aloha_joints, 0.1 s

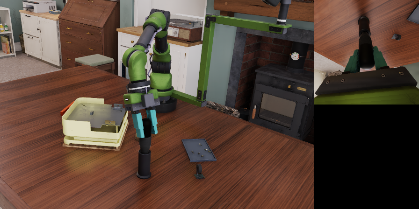R joints -36 38 -9 72 6 68 -76, 461 336 924, 8 35 -93, -97 24 0, 37. Camera 1057 870 1362, -70 -59 -40, -66 75 5
[-0.626, 0.661, -0.154, 1.252, 0.100, 1.190, -1.321, 0.39]

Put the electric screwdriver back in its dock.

[-0.625, 0.663, -0.153, 1.255, 0.102, 1.185, -1.320, 0.01]
